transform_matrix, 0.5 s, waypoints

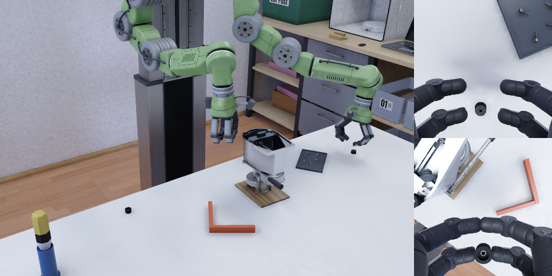R 446 -148 984, 2 10 -99, 62 -78 -6, 0, tips 18 -8 130, 18 4 130, -18 15 130, -18 -15 130. L 459 429 814, 2 -22 -98, -98 -19 2, 34, tips 18 25 131, 18 -25 130, -18 -25 131, -18 25 130. Base. Camera 1395 -890 1597, -73 52 -45, 57 82 1
right matrix: 0.781 0.624 0.022 0.446 0.619 -0.779 0.097 -0.148 0.078 -0.062 -0.995 0.984; gripper: 0.000; thumb: 0.018 -0.008 0.130; index: 0.018 0.004 0.130; middle: -0.018 0.015 0.130; ring: -0.018 -0.015 0.130
left matrix: 0.184 -0.983 0.024 0.459 -0.958 -0.185 -0.219 0.429 0.220 0.017 -0.975 0.814; gripper: 0.034; thumb: 0.018 0.025 0.131; index: 0.018 -0.025 0.130; middle: -0.018 -0.025 0.131; ring: -0.018 0.025 0.130
base: 0.000 0.000 0.000

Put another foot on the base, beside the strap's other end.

right matrix: 0.501 0.860 0.102 0.413 0.842 -0.511 0.174 0.030 0.201 -0.002 -0.979 0.987; thumb: 0.018 -0.002 0.126; index: 0.018 -0.005 0.124; middle: -0.018 0.007 0.125; ring: -0.018 -0.007 0.125
left matrix: 0.170 -0.985 0.029 0.458 -0.964 -0.173 -0.204 0.447 0.206 0.007 -0.978 0.808
